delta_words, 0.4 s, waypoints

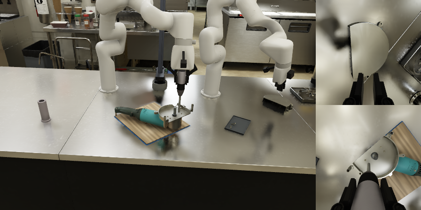R 117 418 1009, 0 98 -19, -100 1 5, 38. L 705 538 1233, 29 93 24, 72 -38 58, 15. Camera 674, 1 48 88, 100 -3 0

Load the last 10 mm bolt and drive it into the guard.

R left 1 down 8 tipaway 0 close 38
